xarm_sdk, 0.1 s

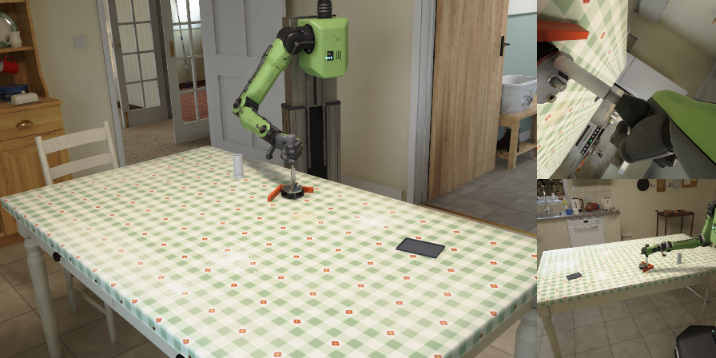R 544 -393 153, 84 -54 -9, 54 84 -6, 0, tips 35 63 103, 20 37 69, 6 36 69, -9 32 64. Base. Camera 2227 -1072 686, -89 32 -32, 35 93 -5
arm.set_servo_cartesian([544.3, -393.2, 152.8, -146.5, 84.1, -179.2])
arm.set_gripper_position(0)
arm.move_thumb(35.2, 63.1, 102.6)
arm.move_index(19.8, 36.5, 69.3)
arm.move_middle(5.8, 35.6, 68.8)
arm.move_ring(-9.2, 32.0, 64.0)
base.move(0.0, 0.0, 0.0)

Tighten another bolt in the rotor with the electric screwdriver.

arm.set_servo_cartesian([545.5, -396.1, 155.5, -147.9, 83.7, -180.7])
arm.move_thumb(34.6, 64.9, 101.5)
arm.move_index(21.8, 45.6, 55.4)
arm.move_middle(5.2, 43.6, 57.8)
arm.move_ring(-10.2, 41.1, 52.1)
